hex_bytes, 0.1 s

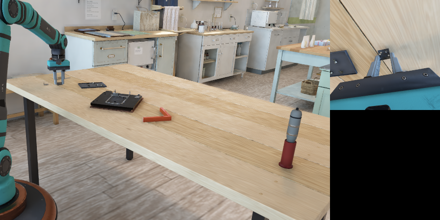R -557 500 1827, 0 100 0, -86 0 -51, 28. Base. Camera 1297, 2 32 95, 100 -7 0

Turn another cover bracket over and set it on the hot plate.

8DD7DC7B77FF801777FF3800800800
